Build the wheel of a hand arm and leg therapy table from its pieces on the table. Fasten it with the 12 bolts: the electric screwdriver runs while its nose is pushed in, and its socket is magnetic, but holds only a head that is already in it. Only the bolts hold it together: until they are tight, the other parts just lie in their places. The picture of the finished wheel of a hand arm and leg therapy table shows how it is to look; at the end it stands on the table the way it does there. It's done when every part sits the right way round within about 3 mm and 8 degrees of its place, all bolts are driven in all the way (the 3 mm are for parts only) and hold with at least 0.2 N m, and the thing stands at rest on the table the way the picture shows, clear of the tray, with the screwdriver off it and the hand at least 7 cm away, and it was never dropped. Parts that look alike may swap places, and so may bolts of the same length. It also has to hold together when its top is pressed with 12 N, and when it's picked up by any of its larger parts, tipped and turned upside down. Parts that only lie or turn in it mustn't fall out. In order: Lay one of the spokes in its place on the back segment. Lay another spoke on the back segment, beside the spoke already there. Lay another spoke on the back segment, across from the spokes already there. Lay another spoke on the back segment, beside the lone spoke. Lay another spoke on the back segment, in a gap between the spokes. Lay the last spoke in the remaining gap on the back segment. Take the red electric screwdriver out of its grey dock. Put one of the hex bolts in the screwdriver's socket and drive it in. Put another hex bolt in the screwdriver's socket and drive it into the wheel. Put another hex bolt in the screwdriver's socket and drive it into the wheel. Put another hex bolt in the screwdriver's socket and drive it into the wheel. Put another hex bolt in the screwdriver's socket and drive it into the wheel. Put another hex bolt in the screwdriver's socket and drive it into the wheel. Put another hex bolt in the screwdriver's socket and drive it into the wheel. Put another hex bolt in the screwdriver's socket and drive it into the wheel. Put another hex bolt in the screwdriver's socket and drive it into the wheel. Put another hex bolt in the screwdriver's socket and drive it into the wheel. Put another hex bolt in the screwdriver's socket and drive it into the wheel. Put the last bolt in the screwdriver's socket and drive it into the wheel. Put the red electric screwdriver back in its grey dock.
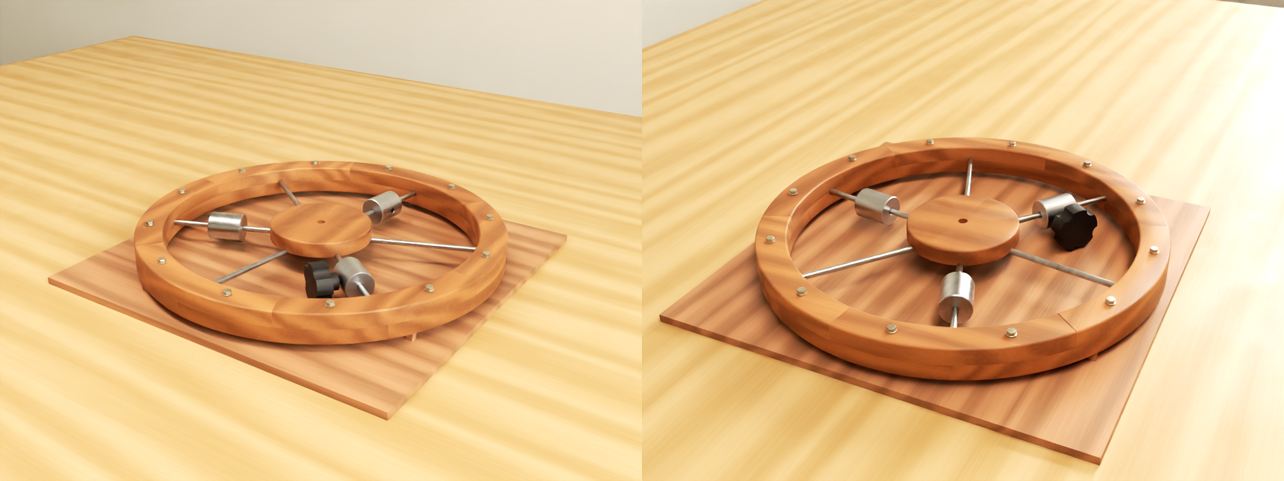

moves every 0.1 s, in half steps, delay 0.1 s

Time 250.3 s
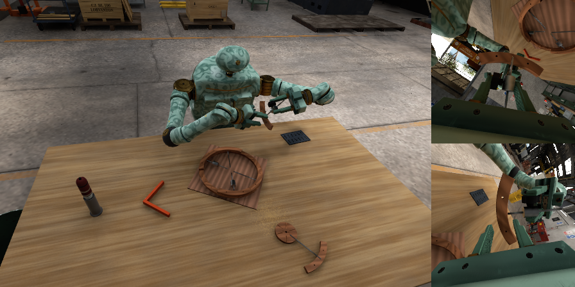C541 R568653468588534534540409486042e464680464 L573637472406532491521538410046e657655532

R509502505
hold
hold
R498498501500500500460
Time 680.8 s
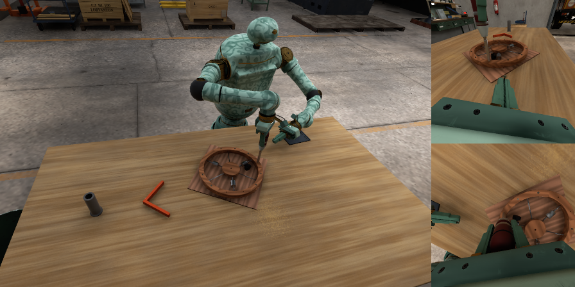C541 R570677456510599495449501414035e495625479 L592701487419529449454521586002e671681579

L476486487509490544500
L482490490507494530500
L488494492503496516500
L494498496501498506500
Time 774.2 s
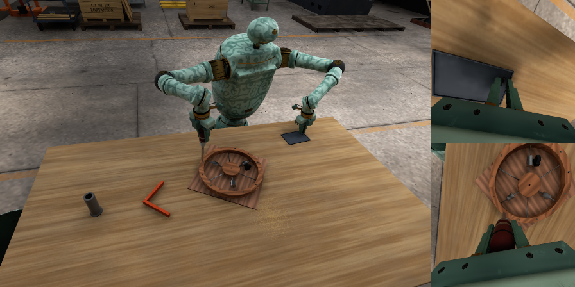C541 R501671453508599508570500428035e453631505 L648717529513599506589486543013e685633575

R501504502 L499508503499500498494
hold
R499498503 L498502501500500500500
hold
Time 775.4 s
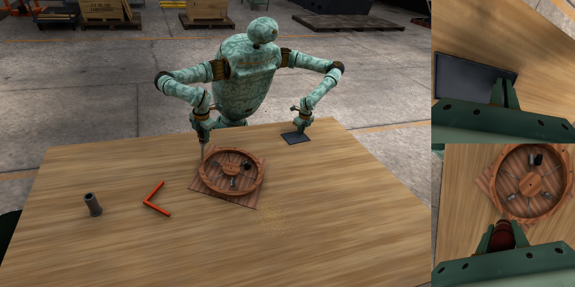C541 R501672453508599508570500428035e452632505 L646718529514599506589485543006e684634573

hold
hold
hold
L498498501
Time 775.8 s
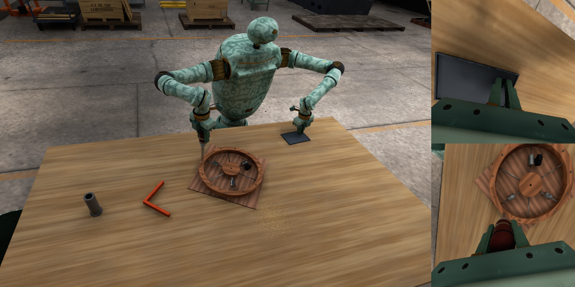C541 R501672453508599508570500428035e452632505 L646718528514599506589485543009e683634573

L498494501
L500490500
L502488499
L501490502
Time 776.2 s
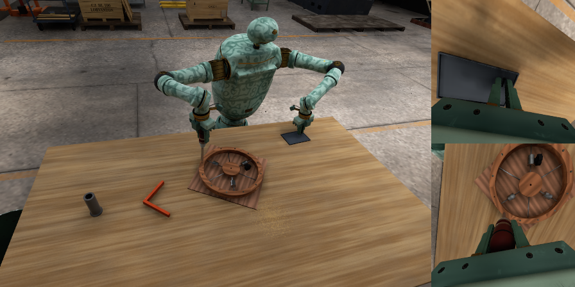C541 R501672453508599508570500428035e452632505 L646716528513599506589485543010e684633573

hold
hold
hold
hold
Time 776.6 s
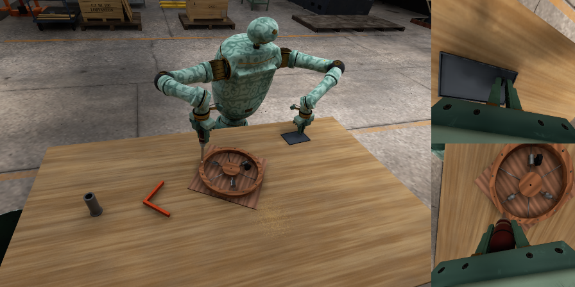C541 R501672453508599508570500428035e452632505 L646716528513599506589485543010e684632573

hold
hold
hold
hold
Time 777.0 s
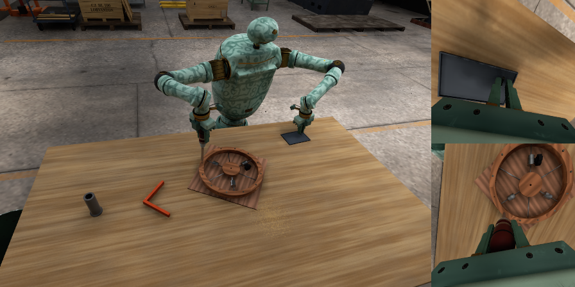C541 R501672453508599508570500428035e452632505 L646716528513599506589485543010e684632573

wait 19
L500498500499500503500
R500502500 L503500497497504508500
R500506500 L504502494493506514500
R499510503 L506506493492506517500
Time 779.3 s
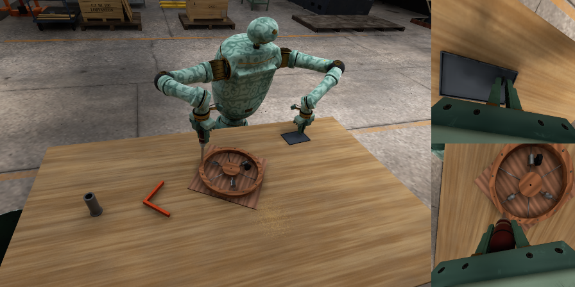C541 R501673453508599508570500428035e452632505 L646716528511599505590488542010e684633575

R500510504 L506510493492506517500
R500510504 L502510495494504511500
R501508502 L502508499
R500508500 L500506500
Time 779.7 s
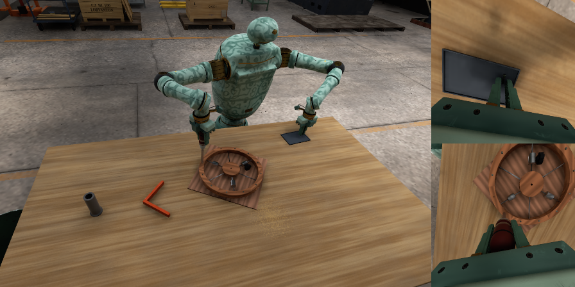C541 R501675453508599507570500428035e452632505 L647718526500600500592500538010e688636580

R500510500 L498504501500500500489
R502510499501500502500
R504508498502500504500
R501506502501500502500
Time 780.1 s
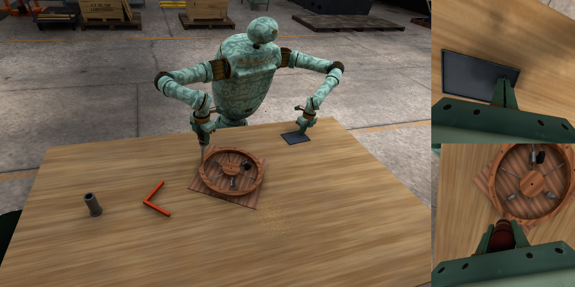C541 R501676453506600507570501428035e453632504 L647718526500600500592500538002e688637580

R499506507497500499500
R494506507497500497500
R495506502500500496500
R493506499503500497500
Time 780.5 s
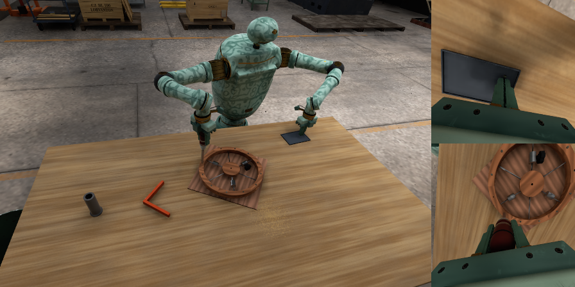C541 R501676454507600505570499428035e451633506 L647718526500600500592500538002e688637580

R495506498505500496500
R497506497505500498500
R500506496504500500500
R503506497503500503500e507488492
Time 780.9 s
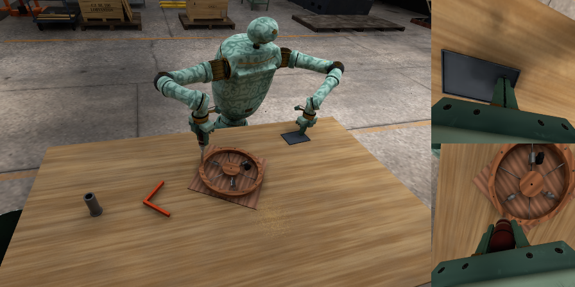C541 R500676453509599508570499428035e452633505 L647718526500600500592500538002e688637580

R504506498503500503500
R505506502502500504500
R504506505499500503500
R500506504498500501500
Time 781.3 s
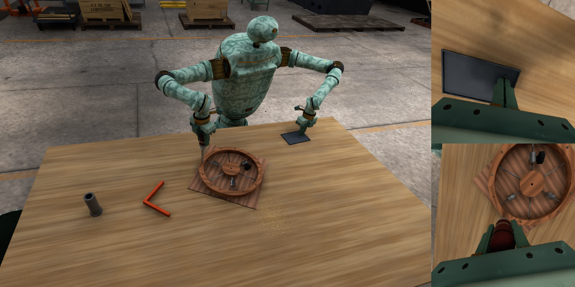C541 R501676453506599509570502429035e453631504 L647718526500600500592500538002e687636580

R495504504498500496500
hold
hold
hold
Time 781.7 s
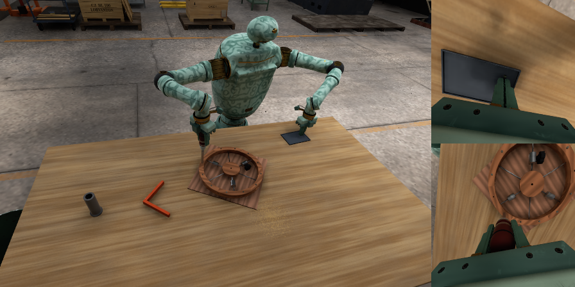C541 R501676453507599507570500429035e452632505 L647718526500600500592500538002e687636580

hold
hold
hold
hold
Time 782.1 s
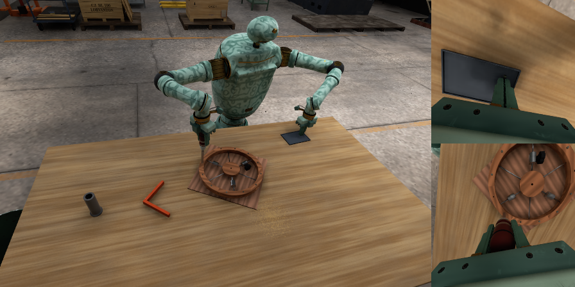C541 R501676453507599507570500429035e452632505 L647718526500600500592500538002e687636580

R498506501 L501498502
L499492503
R498506501 L493482499499496503500
L484474490497488508500
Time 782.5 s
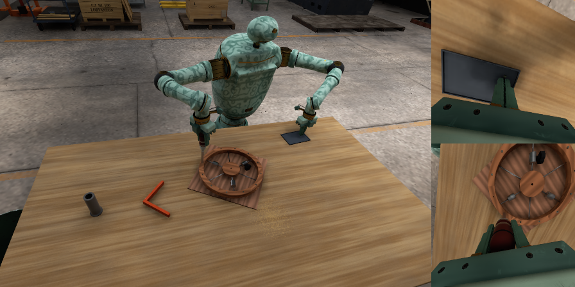C541 R501676453507599507570500429035e452632505 L647718527500600500592501538002e687636580

R498506501 L471474480495478518500
L458476471491466528500
R498506501 L450482463487458534500
L445488457487454539500
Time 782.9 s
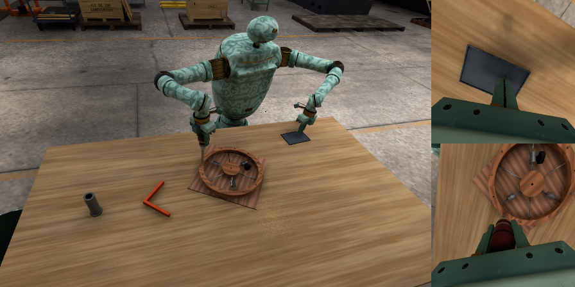C541 R501677453508599507570500429035e452632505 L639712522485599493581517556002e688639582

L443490456489454543500
L441488457491454544500
L439486457495454546500
L435486455496456550500
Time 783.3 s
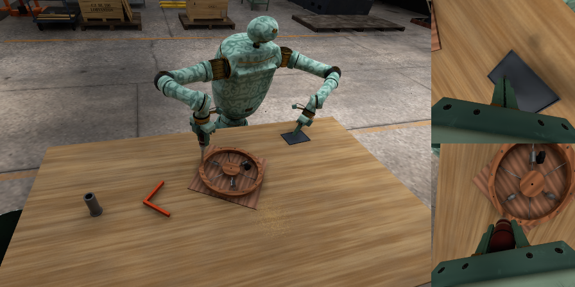C541 R501677453508599507570500429035e452632505 L627709512461589477548542577002e688650584

L435486453500458553500
R499506503 L436486456503462554500
L437486458505464555500
L439484457508466556500
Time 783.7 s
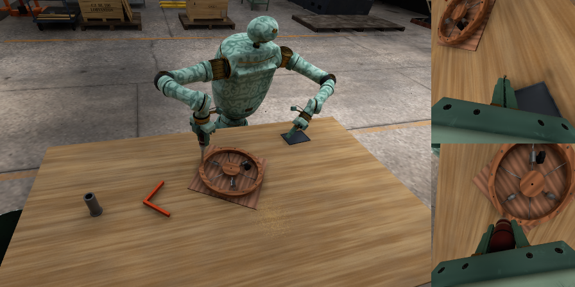C541 R501677453508599507570500429035e452632505 L613707502439570463505551586002e684662584

R498506501 L443482458510468557500
R497506499 L444484459510472557500
L442484460514476560500
R498506501 L443484462515480561500
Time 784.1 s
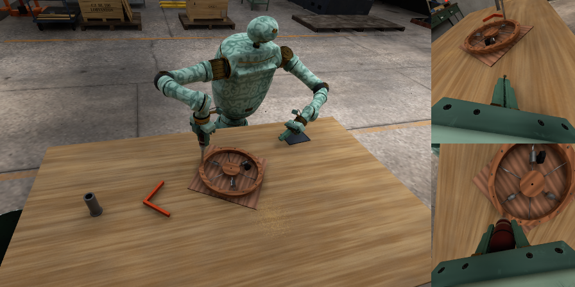C541 R501677453508599507570500429035e452632505 L603703495426548453471540587002e679673583

L446484463516484559500
L451486465513486553500
R500506500 L461486472511488543500
R500508500 L472488482508492532500
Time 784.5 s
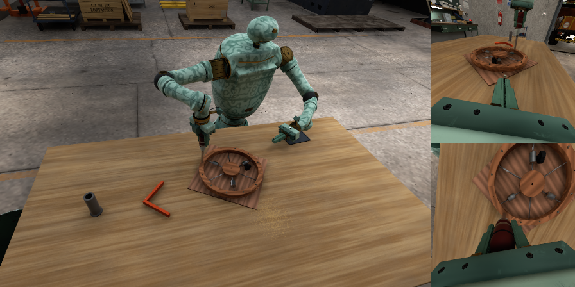C541 R501677453508599507570500429035e452632505 L592700486417519447449512585002e666687581

L484492490506496517500
R498506501
hold
hold
